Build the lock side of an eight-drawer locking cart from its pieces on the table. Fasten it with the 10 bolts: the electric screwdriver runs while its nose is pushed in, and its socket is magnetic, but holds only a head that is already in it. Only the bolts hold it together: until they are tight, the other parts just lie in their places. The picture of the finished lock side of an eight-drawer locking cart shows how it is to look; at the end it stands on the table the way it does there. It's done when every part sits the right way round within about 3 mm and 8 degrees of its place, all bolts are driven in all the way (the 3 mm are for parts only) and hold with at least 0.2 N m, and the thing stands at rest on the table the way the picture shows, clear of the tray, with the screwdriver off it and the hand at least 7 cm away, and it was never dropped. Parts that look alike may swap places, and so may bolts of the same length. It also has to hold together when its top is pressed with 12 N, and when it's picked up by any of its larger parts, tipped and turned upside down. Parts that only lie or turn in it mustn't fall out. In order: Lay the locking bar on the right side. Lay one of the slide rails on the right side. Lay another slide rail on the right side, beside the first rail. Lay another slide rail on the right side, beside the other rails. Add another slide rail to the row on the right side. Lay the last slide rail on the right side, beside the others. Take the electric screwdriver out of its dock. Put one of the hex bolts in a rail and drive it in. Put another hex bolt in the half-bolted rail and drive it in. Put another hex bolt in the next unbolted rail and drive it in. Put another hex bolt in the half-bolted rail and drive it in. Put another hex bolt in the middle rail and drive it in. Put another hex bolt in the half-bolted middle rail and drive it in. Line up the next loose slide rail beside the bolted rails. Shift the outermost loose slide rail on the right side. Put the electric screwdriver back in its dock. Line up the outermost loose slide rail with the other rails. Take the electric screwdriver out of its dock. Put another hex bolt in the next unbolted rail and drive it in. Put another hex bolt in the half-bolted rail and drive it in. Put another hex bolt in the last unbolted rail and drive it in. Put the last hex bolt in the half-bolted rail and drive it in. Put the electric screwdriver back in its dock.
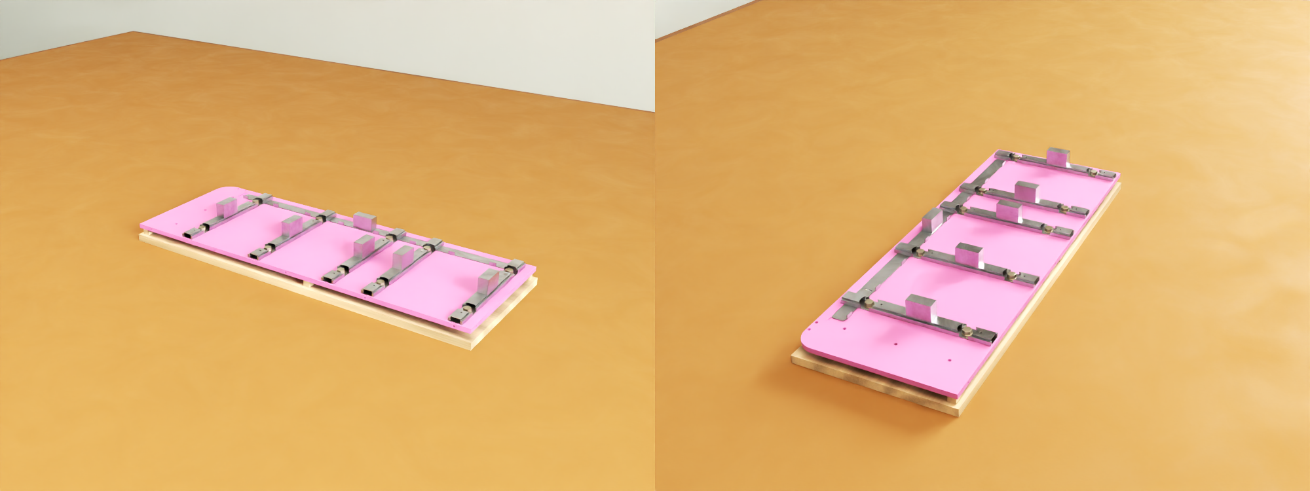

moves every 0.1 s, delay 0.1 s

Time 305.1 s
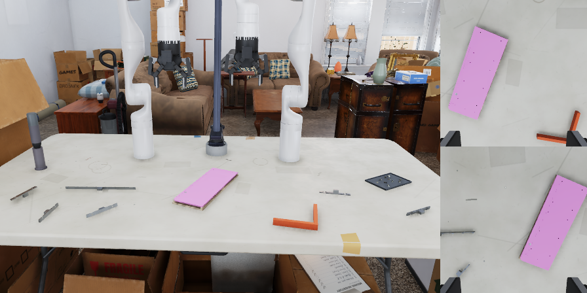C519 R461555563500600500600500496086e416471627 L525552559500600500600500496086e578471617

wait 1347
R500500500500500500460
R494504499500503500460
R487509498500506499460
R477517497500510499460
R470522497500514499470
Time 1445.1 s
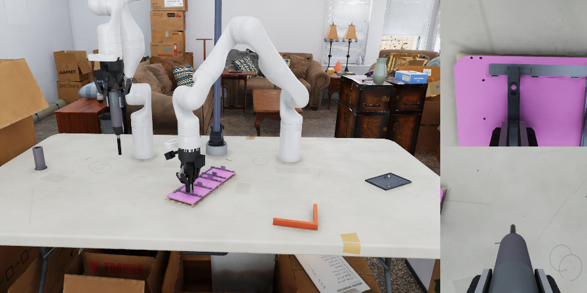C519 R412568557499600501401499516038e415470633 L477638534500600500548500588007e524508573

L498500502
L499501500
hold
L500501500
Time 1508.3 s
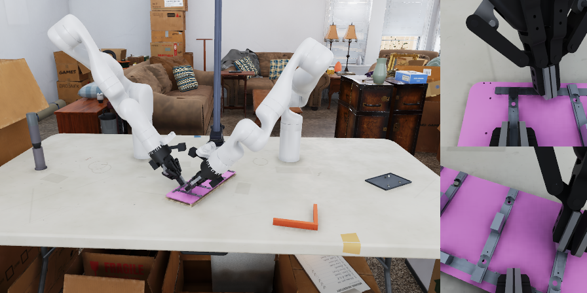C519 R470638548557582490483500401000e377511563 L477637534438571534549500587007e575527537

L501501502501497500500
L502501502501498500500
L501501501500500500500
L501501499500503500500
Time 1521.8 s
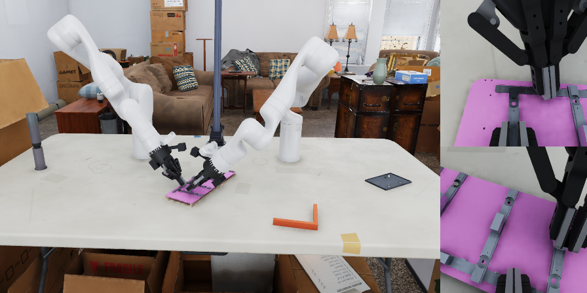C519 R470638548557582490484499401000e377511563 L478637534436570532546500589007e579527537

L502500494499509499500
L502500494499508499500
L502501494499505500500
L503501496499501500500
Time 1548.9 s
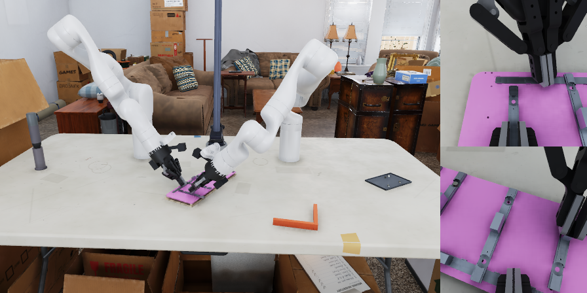C519 R470638548557582490483499401000e377511563 L481637532438570535549500587007e579528536

L501501502500496500500
L501501502500496500500
L501501501500499500500
L500501500500502500500
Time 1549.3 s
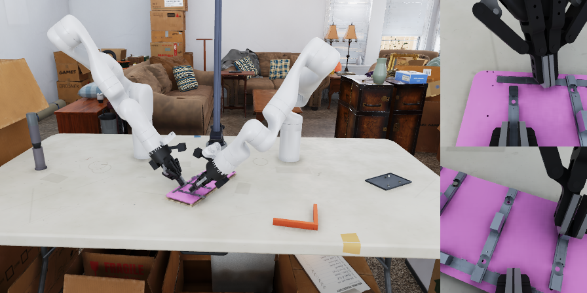C519 R470638548557582490483499401000e377511563 L481637532436570532545501589007e581527537

L499501498500504500500
L498501497500506500500
L498501497500506500500
L498501498500505500500
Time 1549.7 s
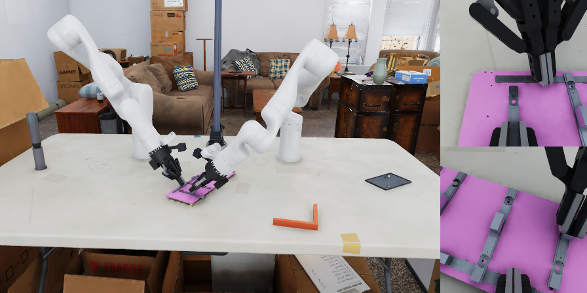C519 R470638548557582490483499401000e377511563 L481637531439570536551501586007e579528536

L499501499500502500500
L500502501500498500500
L501502502500495500500
L501502503500494500500
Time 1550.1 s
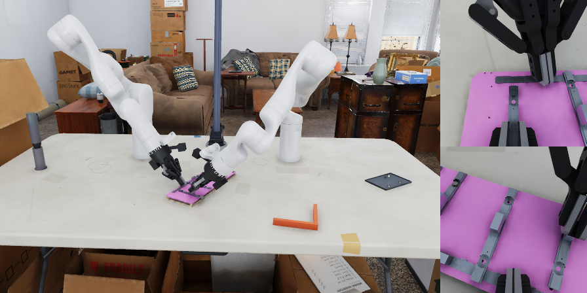C519 R470638548557582490483499401000e377511563 L480637531439570536552501586007e578529536

L502502504500494500500e504492504
L502502503500495500500
L501501502500498500500
L500502500500502499500
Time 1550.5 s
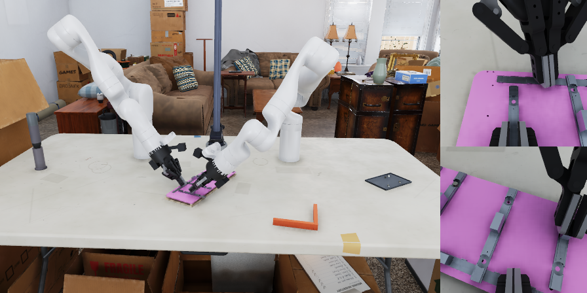C519 R470638548557582490483499401000e377511563 L481637532436570531545501589007e580526537

L499502499500505499500
L498501498500506500500
L498501497500506500500
L499501497500504500500
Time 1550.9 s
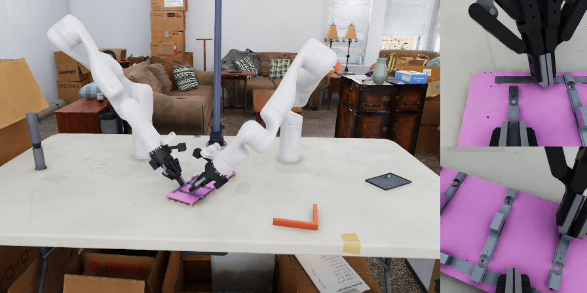C519 R470638548557582490483499401000e377511563 L480637531439570536552501586007e577528536

L500501499
L501501501500498500500
L501501502500496500500
L501501502
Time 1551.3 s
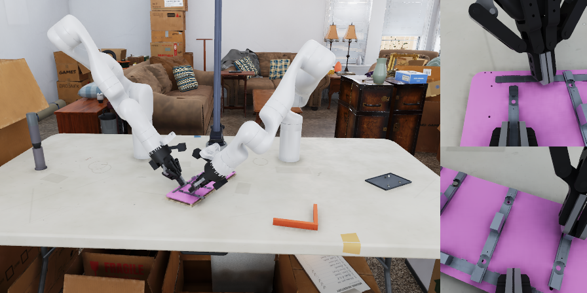C519 R470638548557582490483499401000e377511563 L481637531439570536552500586007e577528536

L501501502500498500500
hold
hold
hold
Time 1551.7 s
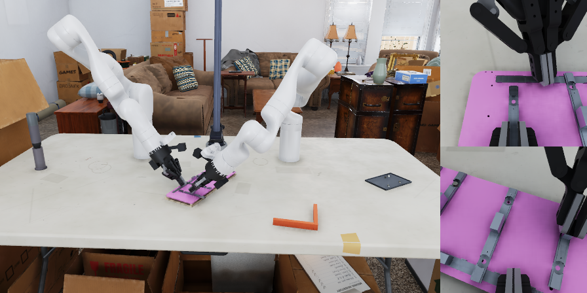C519 R470638548557582490483499401000e377511563 L481637532438570535549501587007e578527537

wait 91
R496510501501501502509
R497507501
R498503500
R499500500
R500497499
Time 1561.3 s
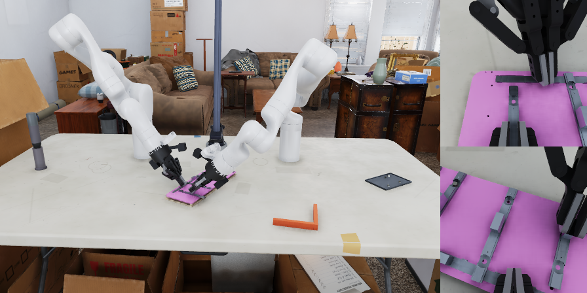C519 R470638548556582490483500401002e378510563 L481637532438570535549501587007e578527537

hold
hold
hold
hold
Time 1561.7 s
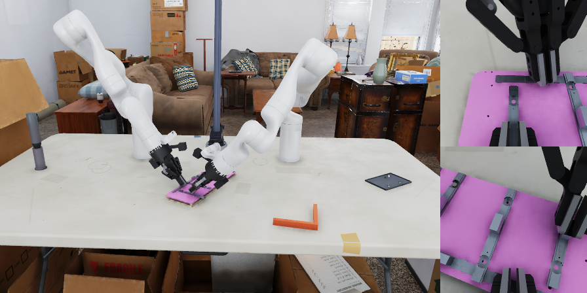C519 R470638548555583490483500402005e382507565 L481637532438570535549501587007e578527537

hold
R500499500
R498491501
R496482502500499500517
R497479503498495503500
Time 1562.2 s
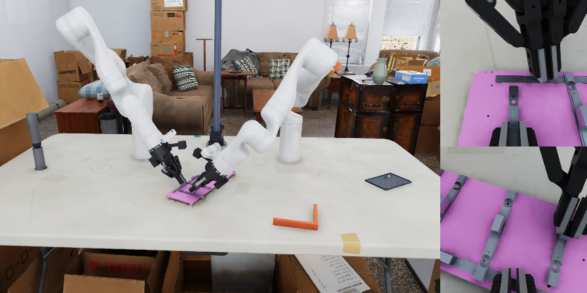C519 R469634548555583490483500401005e387500569 L481637532438570535549501587007e578527537

R499483504495491506500
R501487505494488509500
R502490506494486510500
R505491507494485510500
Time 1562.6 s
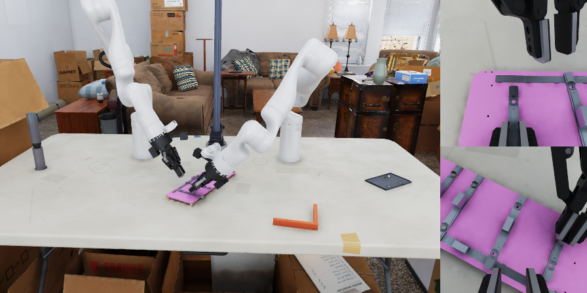C519 R469628550548588492499491400022e406487580 L481637532438570535549501587007e578527537

R505494508495485510500
R506495508495485509500
R506495508495485509500
R507496509495484510500
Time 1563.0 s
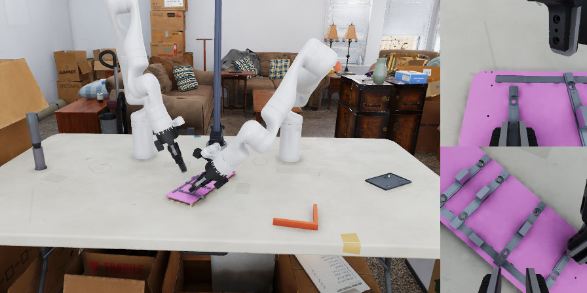C519 R471626553539592494520485403022e417483587 L481637532438570535549501587007e578527537

R507497509496484510500
R506498509497484509500
R506498509497485509500
R507497509497484509500
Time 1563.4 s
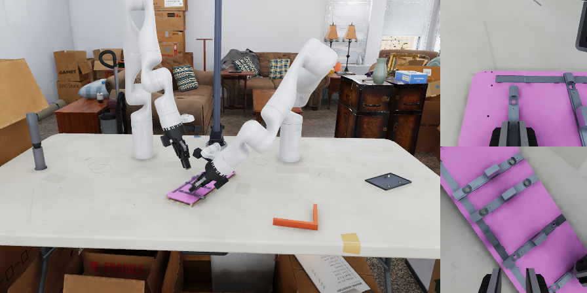C519 R474624558526596496546484413022e430480595 L481637532438570535549501587007e578527537

R508497510498484509500
R507498509498484509500
R507500509499484509500
R506501509499484509500e522502508
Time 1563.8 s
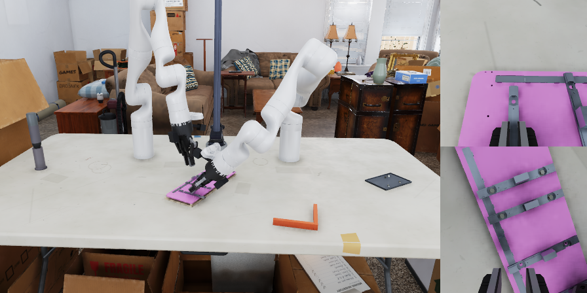C519 R476623561516599498565488425022e437479599 L481637532438570535549501587007e578527537

R506503509500484509500
R505506508500484509500
R504510505501484508500
R502515503501488506500
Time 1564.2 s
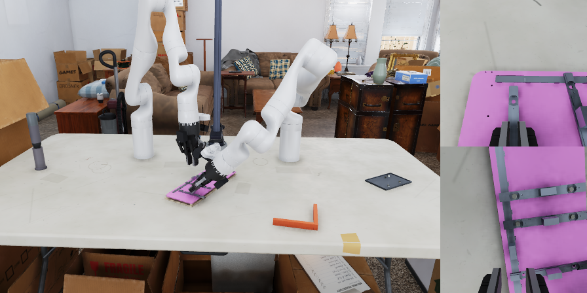C519 R478626565503600500583498445022e447482600 L481637532438570535549501587007e578527537

R500517501500493503500
R500513500500497501500
hold
hold
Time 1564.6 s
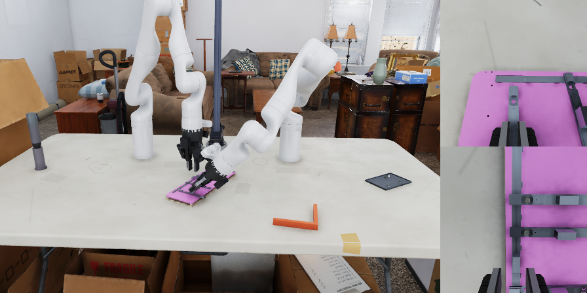C519 R478631565500600501587500450022e451485596 L481637532438570535549501587007e578527537

hold
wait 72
R501506500
R501515499
R501520500500499501500
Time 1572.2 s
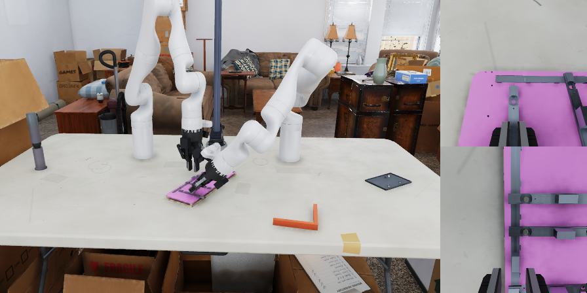C519 R479632565500600501587500450022e452486595 L481637532438570535549501587007e578527537

R501518499
R501512500
hold
R500501500
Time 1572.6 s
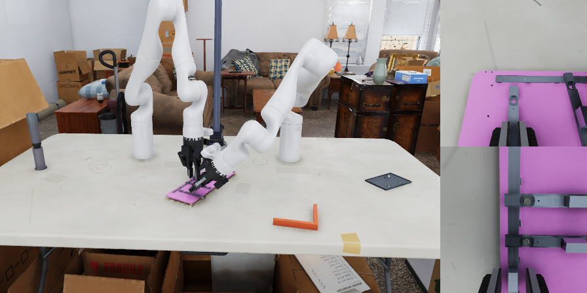C519 R479639565499600501587501451022e455489591 L481637532438570535549501587007e578527537

R500500500500500499478
hold
hold
hold
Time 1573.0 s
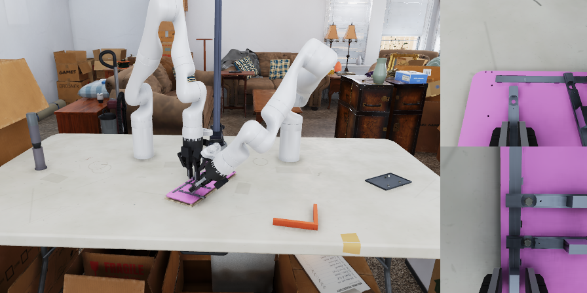C519 R479639565500600500587500451008e455489591 L481637532438570535549501587007e578527537

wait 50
R501500501
hold
R502500502
hold
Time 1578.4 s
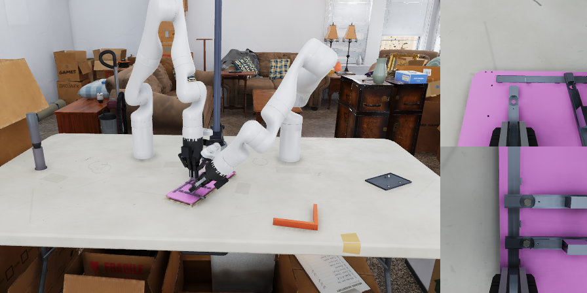C519 R479639565500600500587500451007e455489591 L481637532438570535549501587007e578527537

R502500502
hold
hold
hold
hold
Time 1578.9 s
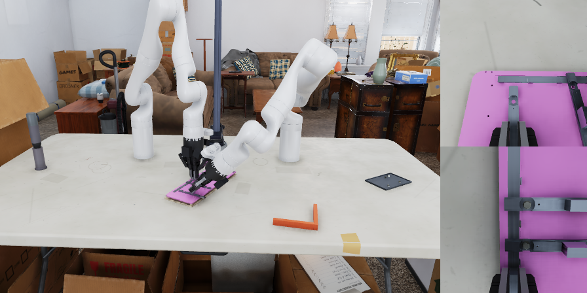C519 R479639565500600500587500451007e455489591 L481637532438570535549501587007e578527537

hold
hold
hold
hold
hold
hold
hold
hold
hold
hold
hold
hold
hold
hold
hold
hold
hold
hold
hold
hold
hold
hold
hold
hold
hold
hold
hold
hold
hold
hold
hold
hold
hold
hold
hold
hold
hold
hold
hold
hold
hold
hold
hold
hold
hold
hold
hold
hold
hold
hold
hold
hold
hold
hold
hold
hold
hold
hold
hold
hold
hold
hold
hold
hold
R501501501500500500500
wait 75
R501501501500500500514 L500501501500500500515
R501501501500500500512 L500501501500500500512
hold
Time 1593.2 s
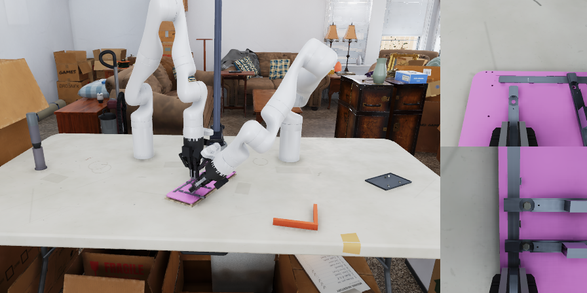C519 R479639565500600500587500450007e455489592 L481637532438570535549501587008e578527537

hold
hold
hold
hold
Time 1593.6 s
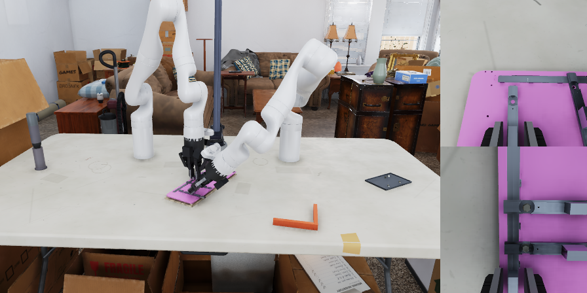C519 R480639566500600501587500450019e456489592 L481637532438570535549501587019e578527537

hold
R500499500
R499490500 L501495499499500499500
R498477501500501500540e491487518 L502488499499500497500
R492468501500506500540 L502486499496500493500
R484467504500512500540 L502492499493500488503
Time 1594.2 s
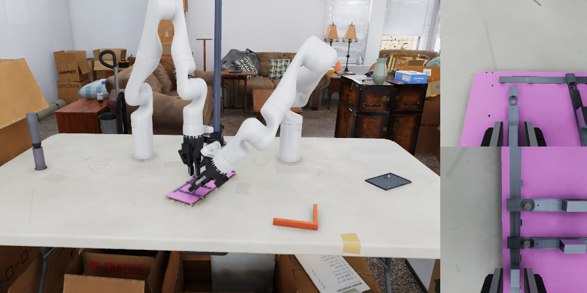C519 R479633566500600500586500449021e452484598 L481634531440573534549500587019e576522540

R475468505500516501530 L501496500491501485500
R469469507500518501500 L501496499491501483500
R465472508500519500500 L500496499490500483500
R463473508500519500500 L499495500490500484500
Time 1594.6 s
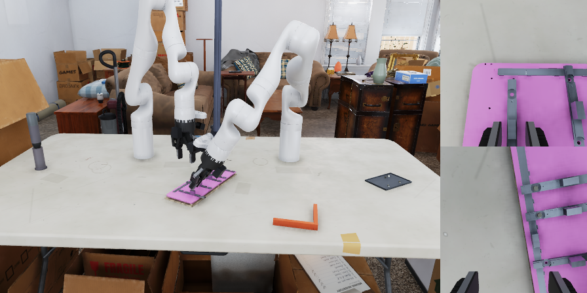C519 R470621568500600500574500433061e443478607 L482632531455585526550500587022e564512548

R462474508501519501500 L499496501490500484500
R462474507501519501500 L499496500490500483500
R462474507500519500500 L498497501490501483500
R461474508500519500500 L498498501491501483500
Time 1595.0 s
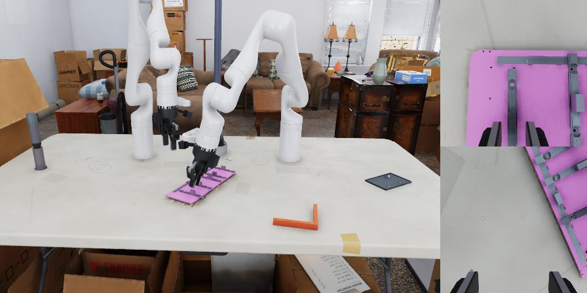C519 R453608571500600500550500413061e426472622 L482630532479597512550500587022e542503564

R461474508501519501500 L496497501491500485500
R461475507501519501500 L495497502492500488500
R461475507500519501500 L496499503495500492500
R461475508500519501500
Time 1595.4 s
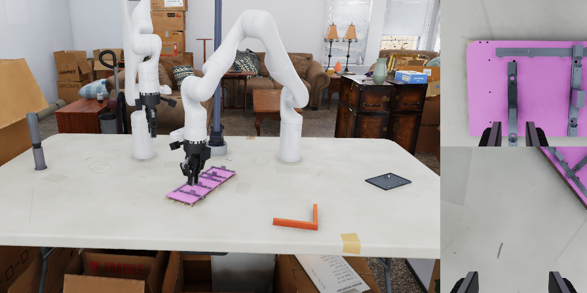C519 R436597574501600500524500403061e414470636 L480629532497600501550500586022e530503573

R462474508501519501500 L500501500
R463473507501519501500
R464473507501518501500
R463474508501519501500
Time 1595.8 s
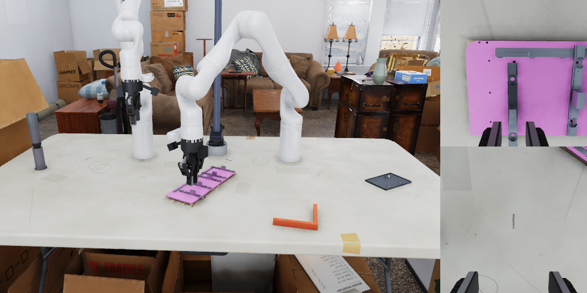C519 R422587577501600500499500400061e409471646 L480629533499600500550500587022e529503573

R462474507500519501500
R461474507500519501500e494503518
R461474506501519501500
R461474506501519501500
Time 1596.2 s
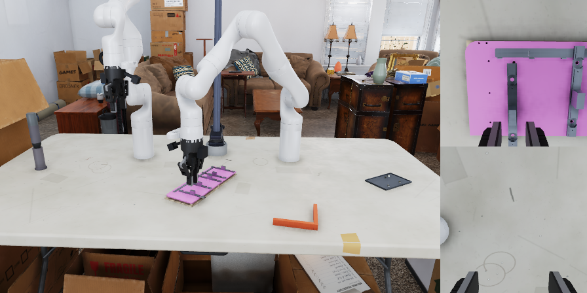C519 R405575581501600500469500405061e405473657 L480629533499600500550500587022e529503573

R461474506501519501500
R460474506501519501500
R458476506501519500500
R457480508500519500500
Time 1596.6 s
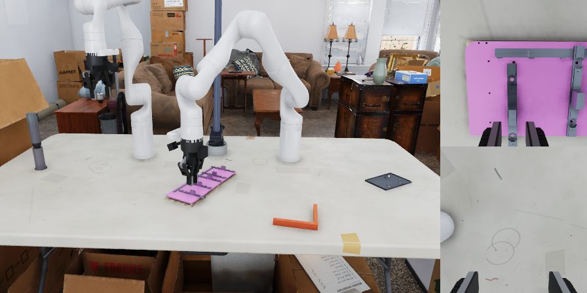C519 R390565583500600500447500415061e406473659 L480629533499600500550500587022e529503573

R456489508500519501500
R454499507501518501500
R457511507501518501500
R461521508500519501500
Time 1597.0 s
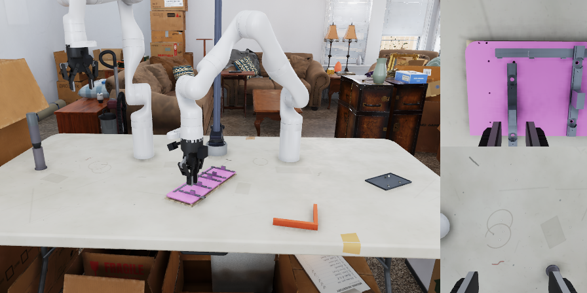C519 R372560586501600500426501433061e410472654 L480629533499600500550500587022e529503573

R464528508500519501500
R465531508500519501500
R465531508500519501500
R464529507500519501500
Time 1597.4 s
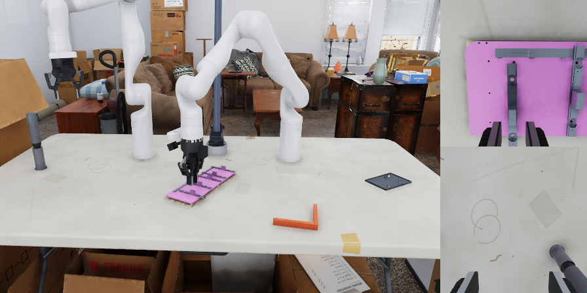C519 R356571590501600501410501456061e413470638 L480629533499600500550500587022e529503574

R462524506500519501500
R459516507500519501500e485512440
R459502508499519501500
R461487508499519501500
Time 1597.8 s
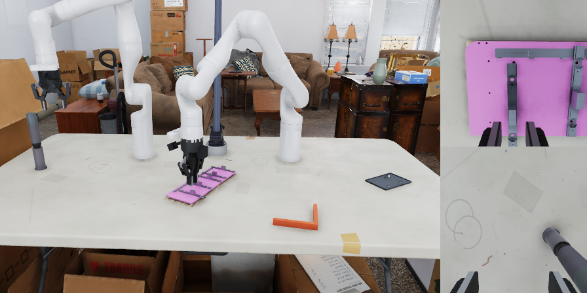C519 R338581593501600501401501486061e408474608 L480629533499600500550500587022e529503574

R462486509499518500500
R463495509500516500500
R465503509500512500500e469516474
R469504506500506500500
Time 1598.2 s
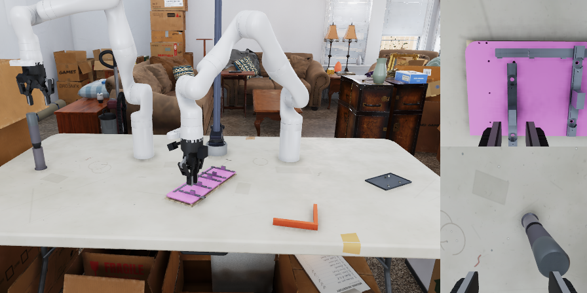C519 R322577596501600500401500511061e397480597 L480629533499600500550500587022e529503574

R480504504500502500500
R492502501
hold
hold
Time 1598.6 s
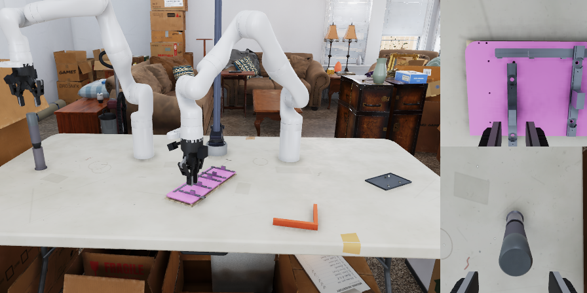C519 R315578598501600500401501515061e391482594 L480629533499600500550500587022e529503574

hold
hold
hold
hold
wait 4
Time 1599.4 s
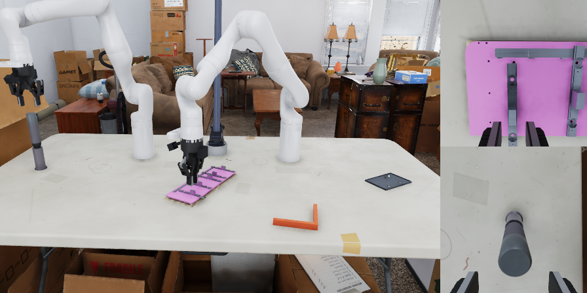C519 R315578598501600500401501515061e392482594 L480629533499600500550500587022e529503573

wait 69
L500501500
L500509500
L500518499
L501521500
L500516499
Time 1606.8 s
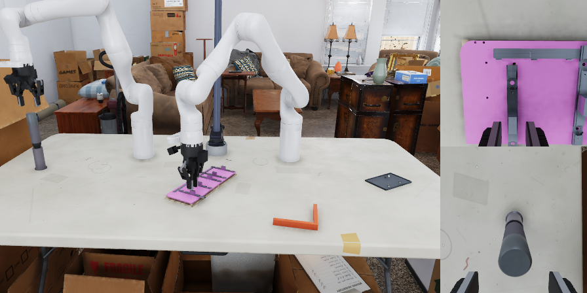C519 R315578598501600500401501515061e392482594 L480635533500600501550500587022e527506571

L500508499
L500503500
hold
hold
L500500500500499500478
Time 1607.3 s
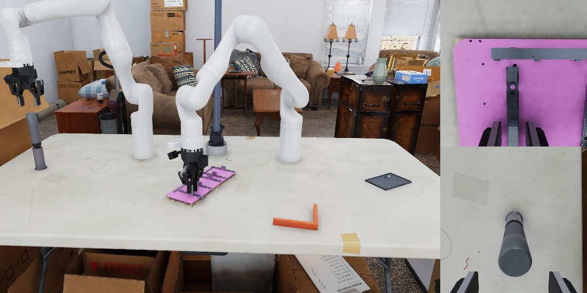C519 R315578598501600500401501515061e392482594 L480637532499600500550500587022e527507571

hold
hold
hold
hold
